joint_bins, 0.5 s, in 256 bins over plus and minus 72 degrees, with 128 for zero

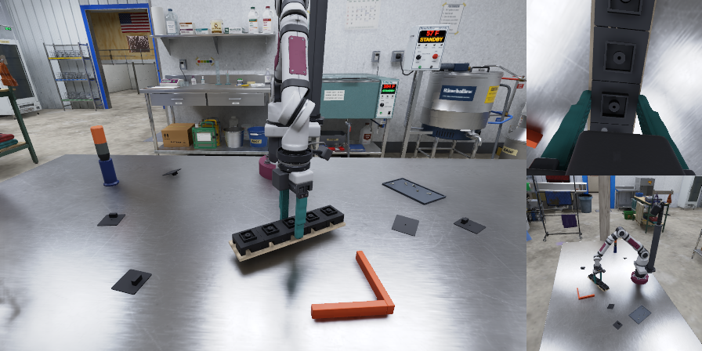R joints -3 41 103 -11 41 52, 407 20 806, 0 -1 -100, -86 -50 0, 50. Camera 896 -5 1137, -91 -7 -40, -7 100 -1

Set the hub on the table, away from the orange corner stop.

137 126 123 126 136 84 141
